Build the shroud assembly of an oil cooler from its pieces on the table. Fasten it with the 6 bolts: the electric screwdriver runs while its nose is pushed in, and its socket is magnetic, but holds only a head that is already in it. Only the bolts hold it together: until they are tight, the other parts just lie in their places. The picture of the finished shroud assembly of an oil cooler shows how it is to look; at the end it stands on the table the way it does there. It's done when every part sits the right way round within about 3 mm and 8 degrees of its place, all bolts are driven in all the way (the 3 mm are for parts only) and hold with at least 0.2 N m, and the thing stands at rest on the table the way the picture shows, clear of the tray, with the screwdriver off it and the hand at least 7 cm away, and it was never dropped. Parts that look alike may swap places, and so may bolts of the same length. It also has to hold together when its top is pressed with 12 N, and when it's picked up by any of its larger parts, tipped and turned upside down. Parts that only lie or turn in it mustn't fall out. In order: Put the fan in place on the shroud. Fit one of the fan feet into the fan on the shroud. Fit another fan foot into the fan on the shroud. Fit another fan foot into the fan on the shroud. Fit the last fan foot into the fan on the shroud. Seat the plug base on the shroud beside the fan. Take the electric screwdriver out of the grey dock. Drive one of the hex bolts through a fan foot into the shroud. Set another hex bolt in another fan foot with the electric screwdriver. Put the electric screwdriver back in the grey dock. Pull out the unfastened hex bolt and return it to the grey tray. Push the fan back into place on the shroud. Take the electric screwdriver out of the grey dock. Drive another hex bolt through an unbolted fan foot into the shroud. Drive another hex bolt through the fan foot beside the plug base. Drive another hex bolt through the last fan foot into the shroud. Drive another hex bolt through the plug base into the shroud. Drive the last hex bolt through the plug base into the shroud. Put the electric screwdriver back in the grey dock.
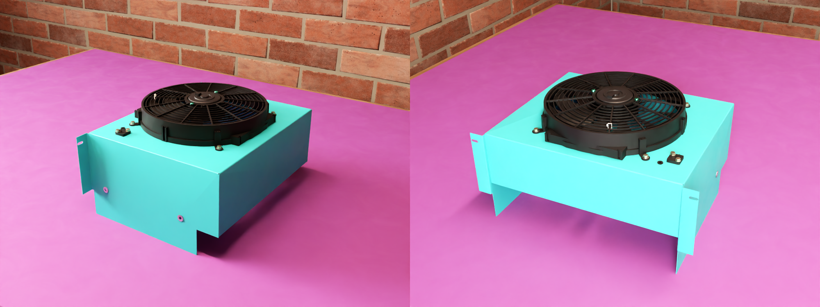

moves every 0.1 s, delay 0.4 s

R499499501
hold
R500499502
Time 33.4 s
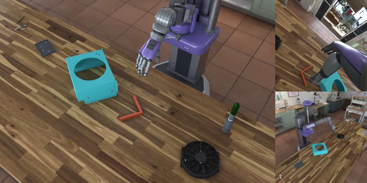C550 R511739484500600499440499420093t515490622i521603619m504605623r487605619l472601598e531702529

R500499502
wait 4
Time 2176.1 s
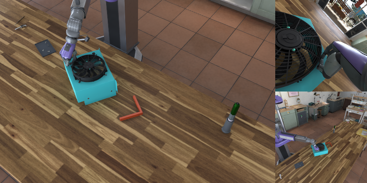C550 R402800552506600507448509415000t518540603i519555603m507534579r492530570l482531563e413746599

hold
hold
hold
hold
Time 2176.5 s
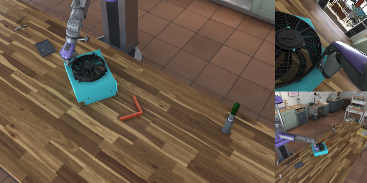C550 R402800552506600507448509415000t519540603i519555603m507534579r492530570l482531563e413746599

hold
hold
R499499501
Rt500505497
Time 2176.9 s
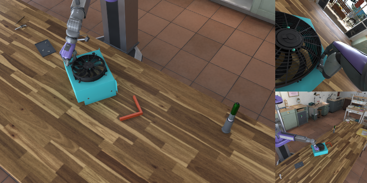C550 R402800552506600507448509415000t519540603i519555603m507534579r492530570l482531563e413746599

R500498502
hold
hold
R499499501
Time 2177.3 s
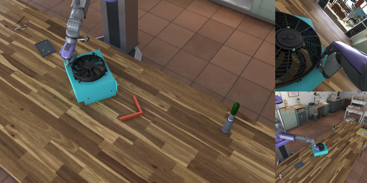C550 R402800552506600507448509415000t519540603i519555602m507534579r492530570l482531563e413746599

hold
hold
hold
hold
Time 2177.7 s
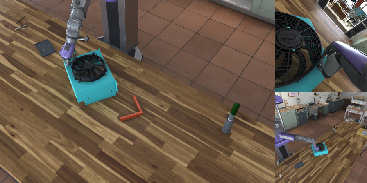C550 R402800552506600507448509415000t518541604i519555602m507534579r492530570l482531563e413746599

hold
hold
hold
hold
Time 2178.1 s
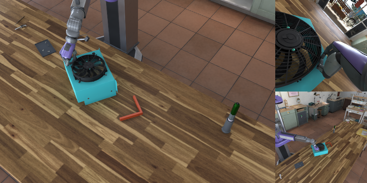C550 R402800552506600507448509415000t519540604i519555602m507534579r492530570l482531563e413746599

hold
hold
hold
hold
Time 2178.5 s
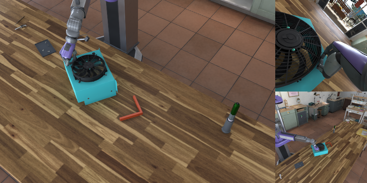C550 R402800552506600507448509415000t519540604i519555602m507534579r492530570l482531563e413746599

hold
hold
hold
hold
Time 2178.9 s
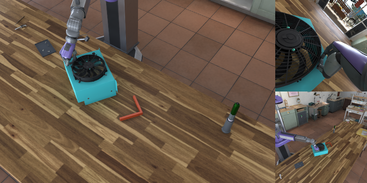C550 R402800552506600507448509415000t519540604i519555602m507534579r492530570l482531563e413746599

hold
R500499501
hold
hold
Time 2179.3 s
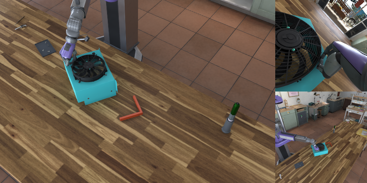C550 R402800552506600507448509415000t519540604i519555602m507534579r492530570l482531563e413746599

hold
hold
hold
hold
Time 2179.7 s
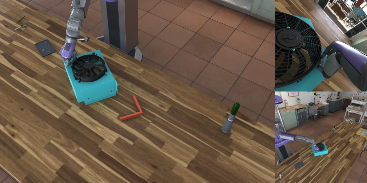C550 R402800552506600507448509415000t518540604i519555603m507534579r492530570l482531563e413746599

hold
hold
hold
hold
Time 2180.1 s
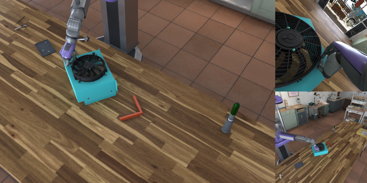C550 R402800552506600507448509415000t518541603i519555603m507534579r492530570l482531563e413746599

hold
hold
hold
hold
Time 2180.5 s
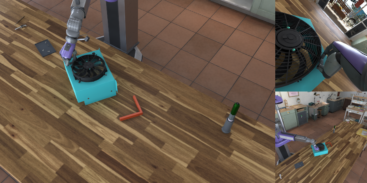C550 R402800552506600507448509415000t518541603i519555603m507534579r492530570l482531563e413746599

hold
hold
hold
hold
